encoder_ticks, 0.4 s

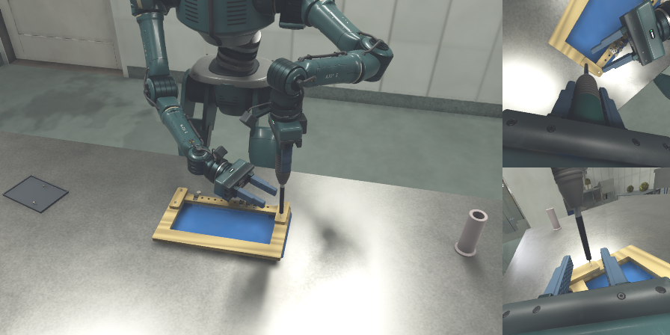R joints 28 -12 -41 53 -80 29 -94, 504 229 79, 35 93 -13, 94 -35 0, 44. L joints 71 44 -64 86 75 -102 -29, 522 269 205, -1 1 -100, -91 -41 1, 35. Torso joints 409. Base. Camera 1361 393 832, -77 -18 -61, -23 97 0
2368,1912,1579,2651,1134,2379,982,44,2859,2546,1325,3022,2904,883,1722,35,409,0,0,2048

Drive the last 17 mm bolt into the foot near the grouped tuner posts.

2368,1912,1578,2652,1134,2379,982,44,2858,2545,1325,3023,2903,884,1722,1,409,0,0,2048
